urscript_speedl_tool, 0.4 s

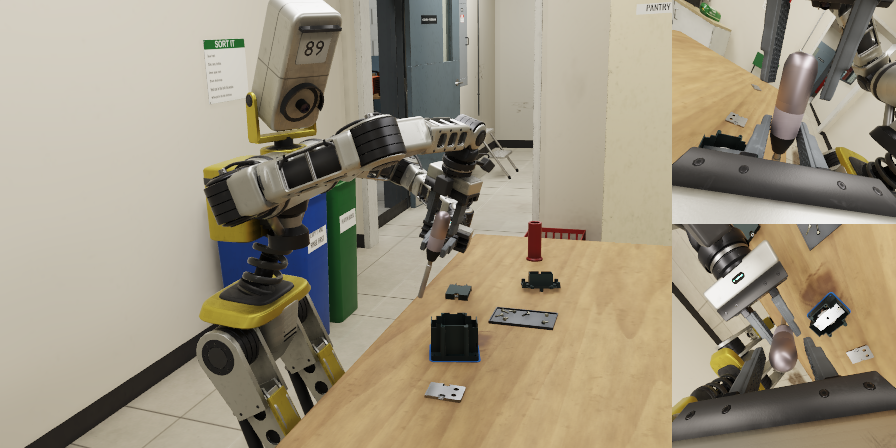R 207 391 1483, -24 95 21, 67 31 -67, 54. L 191 451 1495, -42 8 -90, -88 -30 38, 35. Base. Camera 667, -1 25 97, 100 6 0

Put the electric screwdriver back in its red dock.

speedl(in_tool([-0.025, -0.005, -0.121, 0.00, 0.00, 0.00]), a=5) # right
rq_move(130) # right
speedl(in_tool([0.039, -0.010, -0.128, 0.18, 0.06, 0.02]), a=5) # left
rq_move(205) # left
set_base([0.000, 0.000, 0.000])
